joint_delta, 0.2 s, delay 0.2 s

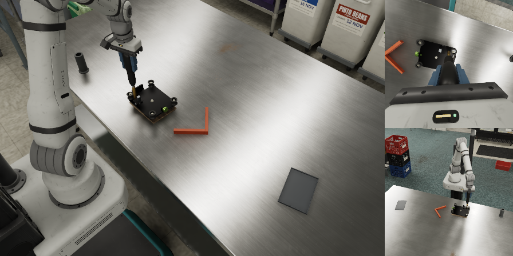R joints -30 19 113 0 49 14, 462 235 198, 0 0 -100, -28 96 0, 34. Torso joints 460. Base. Camera -43 -594 923, 47 46 -75, 70 -72 -1

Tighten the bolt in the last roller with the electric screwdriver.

R499501501500498500466
